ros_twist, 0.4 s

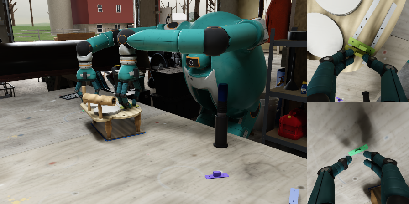R 560 -315 59, 1 0 -100, -83 56 -1, 27, tips 0 -23 146, 12 21 147, -12 21 147. L 555 49 109, 0 -1 -100, -97 -23 0, 20, tips 0 20 145, 12 -18 146, -12 -17 146. Base. Camera 1090 890 383, -59 -77 -26, -79 61 -3

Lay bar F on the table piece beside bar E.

right_twist: {linear: {x: 0.000, y: 0.000, z: 0.000}, angular: {x: 0.00, y: 0.00, z: 0.00}}
right_gripper: {position: 0.027}
right_thumb: {thumb_x: 0.000, thumb_y: 0.000, thumb_z: 0.000}
right_index: {index_x: 0.000, index_y: 0.000, index_z: 0.000}
right_middle: {middle_x: 0.000, middle_y: 0.000, middle_z: 0.000}
left_twist: {linear: {x: -0.002, y: 0.002, z: 0.024}, angular: {x: 0.00, y: 0.00, z: 0.00}}
left_gripper: {position: 0.022}
left_thumb: {thumb_x: 0.000, thumb_y: 0.003, thumb_z: 0.000}
left_index: {index_x: 0.000, index_y: 0.000, index_z: 0.000}
left_middle: {middle_x: 0.000, middle_y: -0.003, middle_z: 0.001}
cmd_vel: {linear: {x: 0.000, y: 0.000}, angular: {z: 0.000}}
